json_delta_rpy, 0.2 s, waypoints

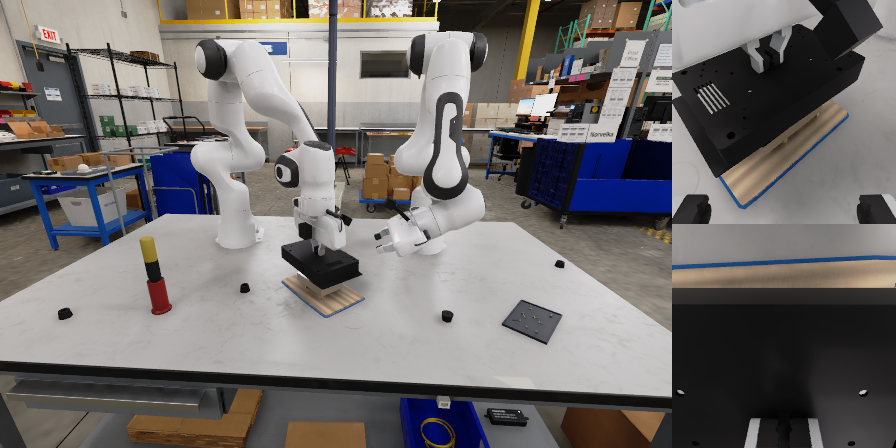R 397 1 133, 0 0 -100, 77 64 -1, 5. L 377 169 151, 0 -91 -42, -100 0 0, 80. Camera 1169 94 487, -94 -6 -34, -6 100 1

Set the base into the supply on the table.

{"right": {"position": {"x": -5.6, "y": 2.8, "z": -33.3}, "rotation": {"roll": 0.1, "pitch": -0.2, "yaw": 2.2}, "grip": 0.00}, "left": {"position": {"x": 0.0, "y": 0.1, "z": 0.0}, "rotation": {"roll": -0.1, "pitch": 0.0, "yaw": 0.0}}}
